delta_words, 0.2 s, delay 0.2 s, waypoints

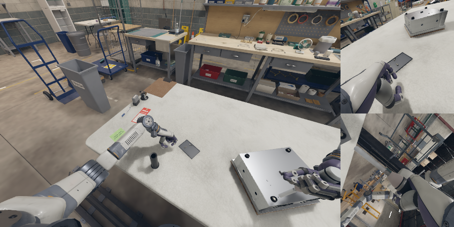R 353 395 135, -97 6 25, -24 12 -96, 0, tips 16 41 123, 17 49 125, 6 41 75, -10 39 73, -22 38 70. L -5 667 400, 13 93 -35, -93 0 -37, 11, tips 17 -29 106, 17 -66 108, 7 -44 74, -10 -41 65, -21 -39 60. Base. Camera 1469, 0 70 72, 100 0 0

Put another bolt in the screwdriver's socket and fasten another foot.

R left 51 down 5 away 1 tipaway 10 ccw 3 tipleft 2t507531484i508467480m500500497r500501492l501502488 L right 23 up 10 away 7 tipaway 5 cw 12 tipright 1 close 8t501495499i501506499m500500497r500500497l500500498 B500500500
